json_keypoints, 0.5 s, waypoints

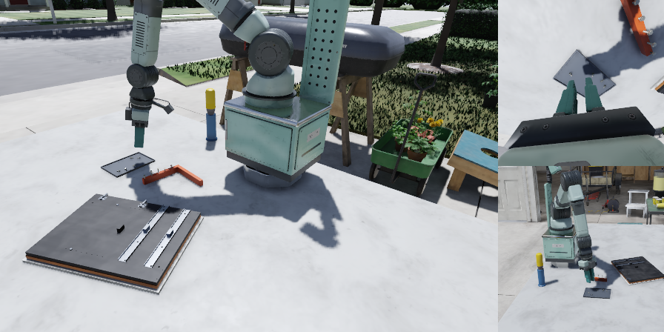R 239 -381 77, 15 -10 -98, 61 79 1, 19. Camera 778 489 527, -70 -53 -48, -61 79 3
{"arm": {"points": [220.9, -369.3, 194.7, 227.0, -396.7, 76.4, 250.8, -365.7, 76.9]}}

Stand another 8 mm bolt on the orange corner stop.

{"arm": {"points": [208.6, -393.1, 159.9, 232.4, -426.0, 45.3, 249.9, -391.1, 45.6]}}
